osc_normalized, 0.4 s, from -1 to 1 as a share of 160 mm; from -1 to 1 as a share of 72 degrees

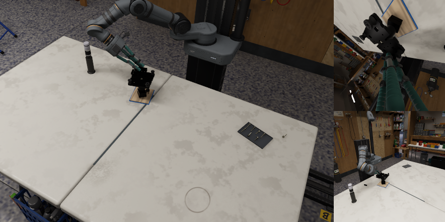R 451 -205 159, -20 74 -64, 17 -62 -77, 18. Base. Camera 1530 472 1098, -64 -30 -71, -46 89 4

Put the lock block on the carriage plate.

[-0.001, -0.001, -0.018, 0.000, 0.000, 0.000, 1.00, 0.000, 0.000, 0.000]
